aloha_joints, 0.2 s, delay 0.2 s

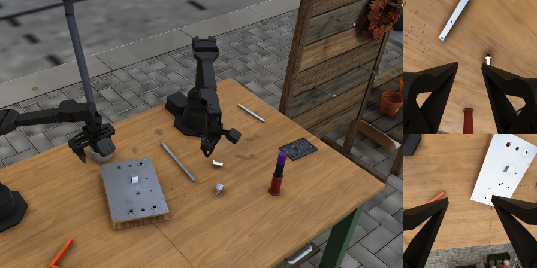R joints 47 5 70 5 106 49, 299 -184 1057, -8 5 -100, 0 100 5, 66. L joints 32 1 110 0 70 62, 349 294 874, -2 2 -100, -50 86 3, 36. Camera 1455 -764 2194, -58 52 -63, 63 77 7
[0.550, 0.019, 1.924, -0.005, 1.228, 1.080, 0.55, 0.826, 0.091, 1.215, 0.095, 1.854, 0.851, 1.00]

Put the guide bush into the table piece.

[0.405, 0.011, 2.102, -0.001, 1.044, 1.133, 0.55, 0.826, 0.091, 1.215, 0.095, 1.854, 0.851, 1.00]
